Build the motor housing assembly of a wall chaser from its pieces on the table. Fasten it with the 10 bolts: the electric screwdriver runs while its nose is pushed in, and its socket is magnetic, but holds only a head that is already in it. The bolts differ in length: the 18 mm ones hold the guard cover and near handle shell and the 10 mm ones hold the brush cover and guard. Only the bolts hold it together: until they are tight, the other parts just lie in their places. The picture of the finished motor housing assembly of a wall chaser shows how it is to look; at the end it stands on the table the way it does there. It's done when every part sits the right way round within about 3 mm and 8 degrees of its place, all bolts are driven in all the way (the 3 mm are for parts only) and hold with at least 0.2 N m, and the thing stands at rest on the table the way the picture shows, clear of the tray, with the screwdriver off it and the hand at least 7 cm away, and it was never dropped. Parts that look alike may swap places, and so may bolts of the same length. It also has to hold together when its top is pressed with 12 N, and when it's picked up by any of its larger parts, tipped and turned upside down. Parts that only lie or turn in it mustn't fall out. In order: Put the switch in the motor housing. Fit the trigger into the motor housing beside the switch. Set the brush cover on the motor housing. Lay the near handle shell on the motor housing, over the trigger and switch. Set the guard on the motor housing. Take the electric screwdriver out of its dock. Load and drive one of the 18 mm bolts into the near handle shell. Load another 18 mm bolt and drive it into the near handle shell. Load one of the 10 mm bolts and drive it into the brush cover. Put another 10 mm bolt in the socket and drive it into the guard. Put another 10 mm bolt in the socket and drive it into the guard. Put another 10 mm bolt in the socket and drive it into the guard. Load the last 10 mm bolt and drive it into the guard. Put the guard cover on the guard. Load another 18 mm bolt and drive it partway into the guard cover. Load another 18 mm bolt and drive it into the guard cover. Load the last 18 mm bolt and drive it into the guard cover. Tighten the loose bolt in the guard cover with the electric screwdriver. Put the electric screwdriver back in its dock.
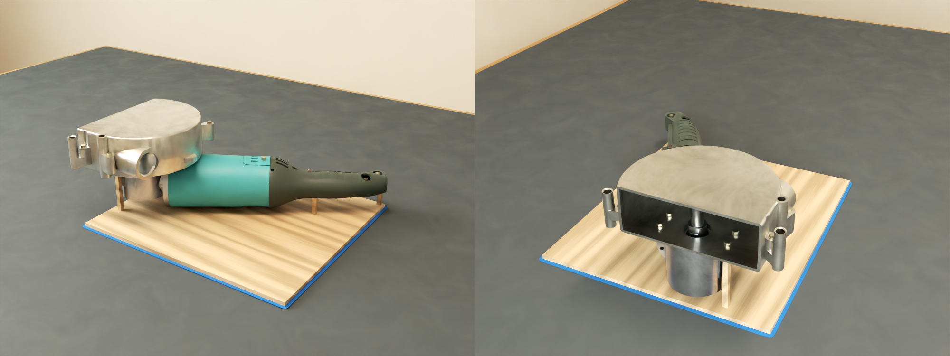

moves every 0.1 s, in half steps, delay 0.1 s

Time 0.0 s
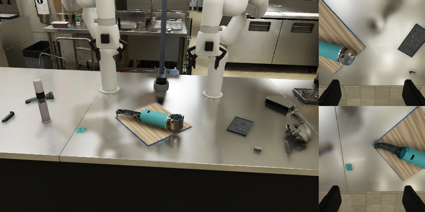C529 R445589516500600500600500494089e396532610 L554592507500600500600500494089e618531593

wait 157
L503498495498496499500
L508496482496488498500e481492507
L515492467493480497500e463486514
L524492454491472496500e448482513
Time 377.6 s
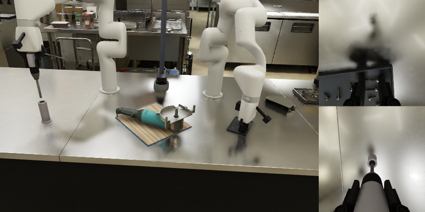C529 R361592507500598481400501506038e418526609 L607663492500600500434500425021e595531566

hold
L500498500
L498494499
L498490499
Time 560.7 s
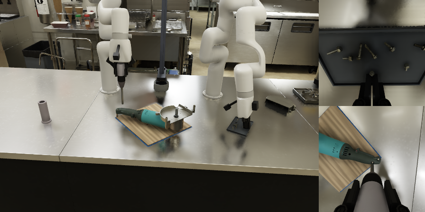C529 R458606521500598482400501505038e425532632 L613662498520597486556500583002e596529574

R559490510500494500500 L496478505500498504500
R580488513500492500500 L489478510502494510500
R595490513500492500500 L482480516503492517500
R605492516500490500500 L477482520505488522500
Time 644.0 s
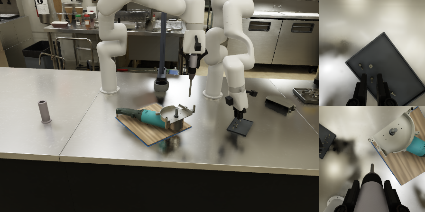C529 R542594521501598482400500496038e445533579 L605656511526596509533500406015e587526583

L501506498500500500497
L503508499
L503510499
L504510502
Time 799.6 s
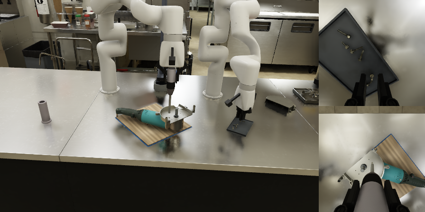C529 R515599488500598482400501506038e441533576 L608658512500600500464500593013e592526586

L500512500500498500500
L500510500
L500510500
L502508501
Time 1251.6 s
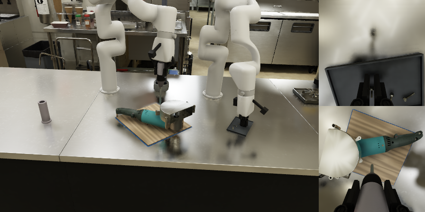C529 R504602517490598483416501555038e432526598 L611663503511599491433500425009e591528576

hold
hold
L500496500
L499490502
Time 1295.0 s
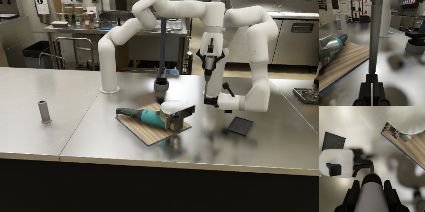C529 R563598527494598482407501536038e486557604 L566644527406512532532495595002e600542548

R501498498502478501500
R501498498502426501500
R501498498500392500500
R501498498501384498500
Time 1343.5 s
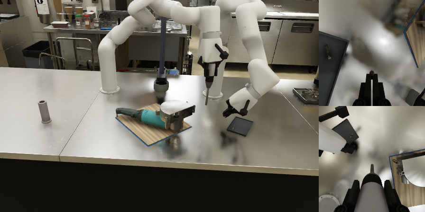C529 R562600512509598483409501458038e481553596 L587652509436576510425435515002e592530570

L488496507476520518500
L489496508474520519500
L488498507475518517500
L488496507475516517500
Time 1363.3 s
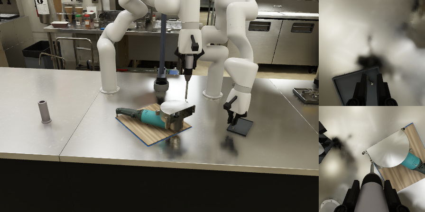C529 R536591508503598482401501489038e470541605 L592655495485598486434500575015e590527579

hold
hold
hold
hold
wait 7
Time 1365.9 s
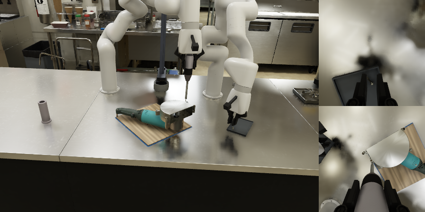C529 R536591508503598482401501489038e470541605 L592655495485598486434500575015e590527579

R502504501
R500504500
R500506500
R500506500
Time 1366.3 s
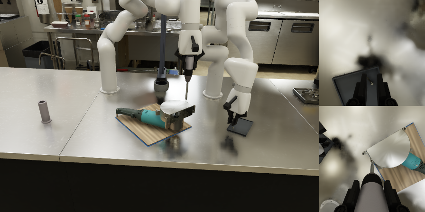C529 R536592508503598482401501489038e471542605 L592655495485598486434500575015e590527579

R502506501
R502504501
R500504500
R498504499
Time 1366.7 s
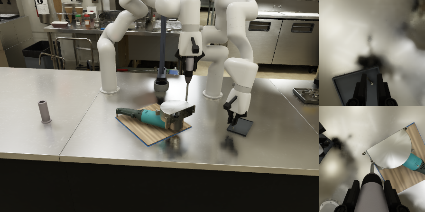C529 R536593508503598482401501489038e471542605 L592655495485598486434500575015e590527579

R500504500
R500498500
hold
hold
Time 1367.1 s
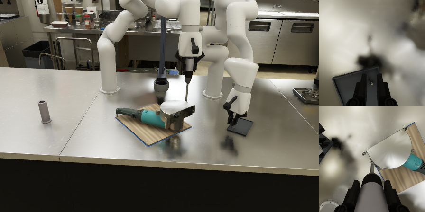C529 R536594508503598482401501489038e471542605 L592655495485598486434500575015e590527579

hold
hold
hold
hold
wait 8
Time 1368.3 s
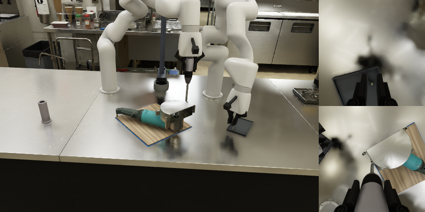C529 R536594508503598482401501489038e471542605 L592655495485598486434500575015e590527579

R499496502
hold
hold
R498494499
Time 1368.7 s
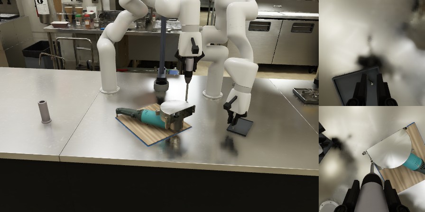C529 R536594508503598482401501489038e471542605 L592655495485598486434500575015e590527579

hold
hold
R500498500
R500500500
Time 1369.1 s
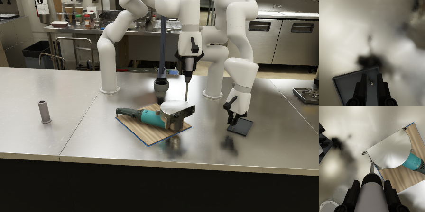C529 R536593508503598482401501489038e471542605 L592655495485598486434500575015e590527579

R500502500
R500504500
R502506501
R500508500
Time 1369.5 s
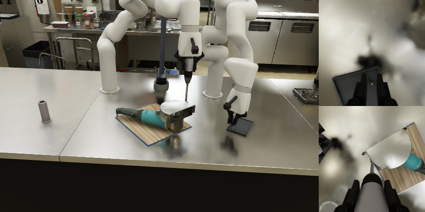C529 R536594508503598482401501489038e471542605 L592655495485598486434500575015e590527579

R500498500
hold
hold
hold
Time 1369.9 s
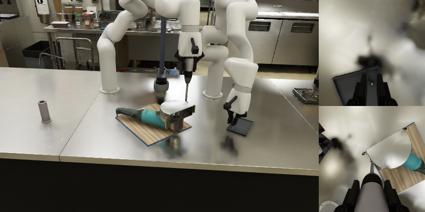C529 R536594508503598482401501489038e471542605 L592655495485598486434500575015e590527579

hold
hold
hold
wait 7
R499498502
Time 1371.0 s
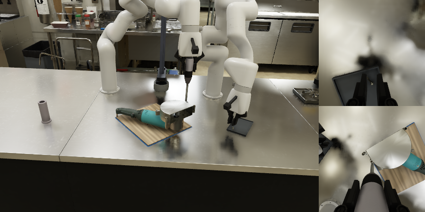C529 R536594508503598482401501489038e471542605 L592655495485598486434500575015e590527579

hold
R500496500
hold
R501494498
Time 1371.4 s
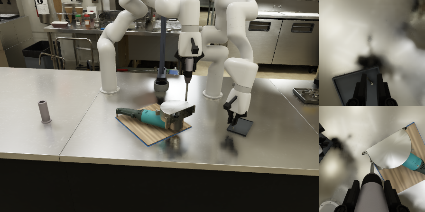C529 R536594508503598482401501489038e470542605 L592655495485598486434500575015e590527579

hold
hold
hold
R500500500
R500502500
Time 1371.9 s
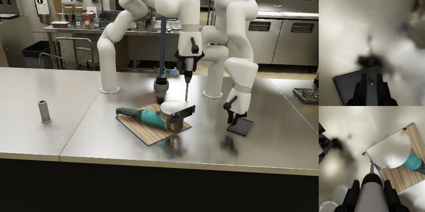C529 R536593508503598482401501489038e471542605 L592655495485598486434500575015e590527579

R502504501
R502506501
R500498500
hold
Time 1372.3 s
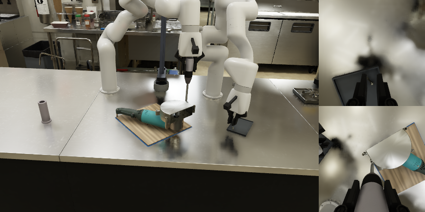C529 R536594508503598482401501489038e471542605 L592655495485598486434500575015e590527579

hold
hold
hold
hold
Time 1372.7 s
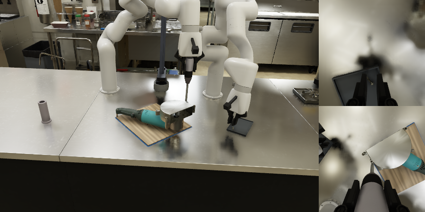C529 R536594508503598482401501489038e471542605 L592655495485598486434500575015e590527579

hold
hold
hold
hold
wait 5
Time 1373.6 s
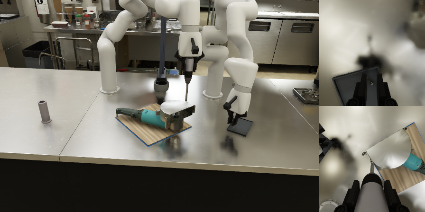C529 R536594508503598482401501489038e471542605 L592655495485598486434500575015e590527579

R502496501
hold
R500494500
hold
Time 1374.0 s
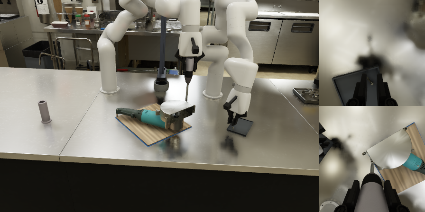C529 R536593508503598482401501489038e471542605 L592655495485598486434500575015e590527579

R500494500
hold
R500498500
R500502500
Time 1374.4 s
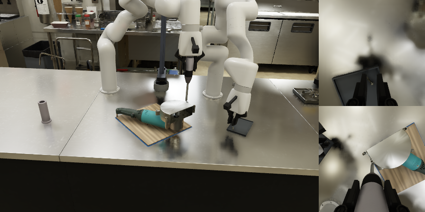C529 R536593508503598482401501489038e471542605 L592655495485598486434500575015e590527579

R500504500
R500506500
R500506500
R500498500
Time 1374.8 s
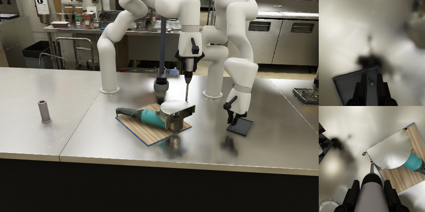C529 R536594508503598482401501489038e471542604 L592655495485598486434500575015e590527579

hold
hold
hold
hold
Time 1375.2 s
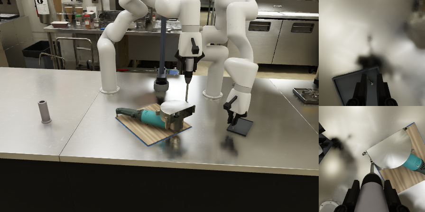C529 R536594508503598482401501489038e471542604 L592655495485598486434500575015e590527579

hold
hold
hold
hold
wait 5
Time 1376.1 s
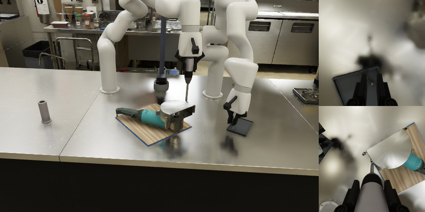C529 R536594508503598482401501489038e471542604 L592655495485598486434500575015e590527579

hold
hold
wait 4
R500496500
R500494500
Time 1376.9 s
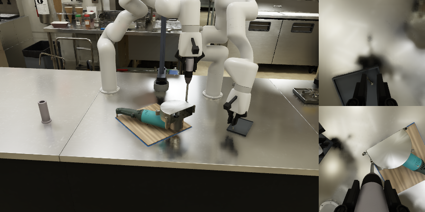C529 R536594508503598482401501489038e471542604 L592655495485598486434500575015e590527579

R500492500
R500488500500504500500
R498488499500508500500
R500486500500512500500
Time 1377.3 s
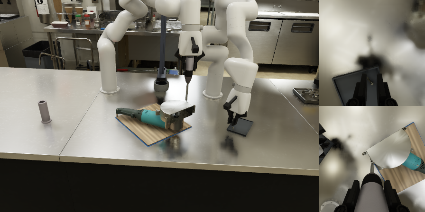C529 R536592508502598482400501491038e471542604 L592655495485598486434500575015e590527579

R500488500500516500500
R499490502500516500500
R498494499499514502500
R500494500500512500500
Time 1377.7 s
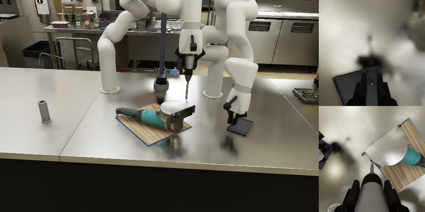C529 R536590508500598481400501502038e472543604 L592655495485598486434500575015e590527579

R502498501500508500500
R500498500
hold
hold
hold
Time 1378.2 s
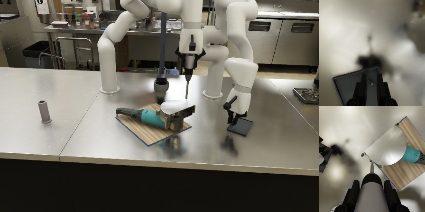C529 R536590508499598481400501506038e472543604 L592655495485598486434500575015e590527579

hold
hold
hold
hold
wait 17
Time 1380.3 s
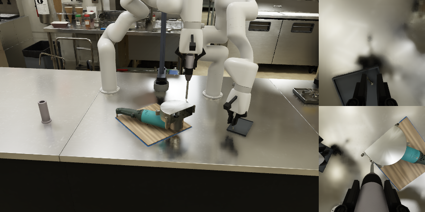C529 R536590508500598481400501506038e472543604 L592655495485598486434500575015e590527579

hold
hold
hold
hold
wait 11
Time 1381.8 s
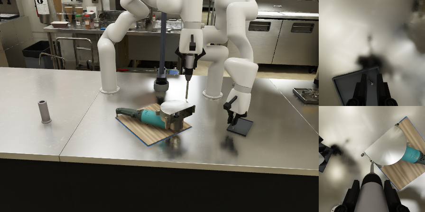C529 R536590508500598481400501506038e472543604 L592655495485598486434500575015e590527579

hold
R500500500
R499502502
R499506502
R499506502
R496506498
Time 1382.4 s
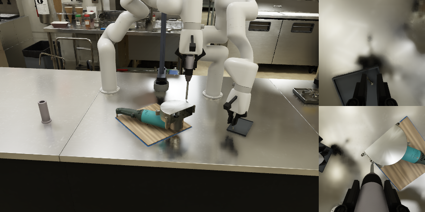C529 R536592508499598481400501506038e472543604 L592655495485598486434500575015e590527579

R498506499
R501504498
R502504501
R500506500
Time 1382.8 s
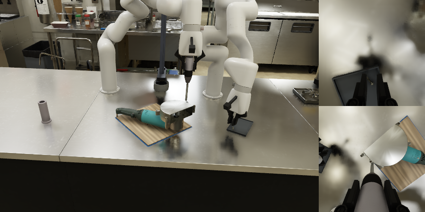C529 R536593508500598481400501506038e472543605 L592655495485598486434500575015e590527579

R500506500
R500504500
R500498500
hold
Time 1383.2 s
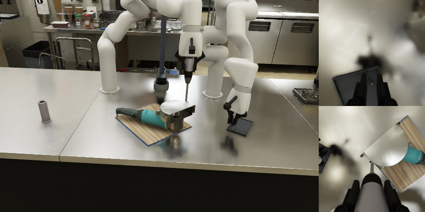C529 R536594508500598481400501506038e473543605 L592655495485598486434500575015e590527579

hold
hold
hold
hold
hold
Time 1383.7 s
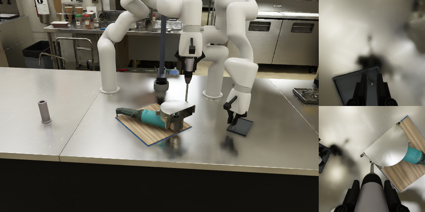C529 R536594508500598481400501506038e472543605 L592655495485598486434500575015e590527579

hold
hold
hold
hold
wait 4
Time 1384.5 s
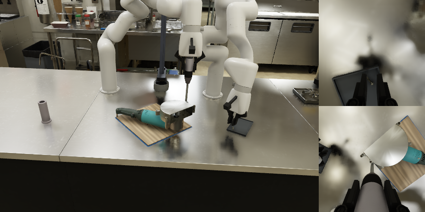C529 R536594508500598481400501506038e472543605 L592655495485598486434500575015e590527579

R499496502
hold
R500494500
R500494500
